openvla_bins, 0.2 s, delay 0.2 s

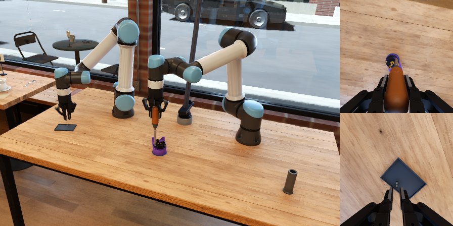R -626 20 1831, -2 90 43, -75 27 -61, 14. L -74 5 1521, -3 90 44, -98 -11 15, 35. Camera 1664, 4 -90 -43

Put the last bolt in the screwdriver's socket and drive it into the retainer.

128 128 128 128 128 128 43 128 128 128 128 128 128 74
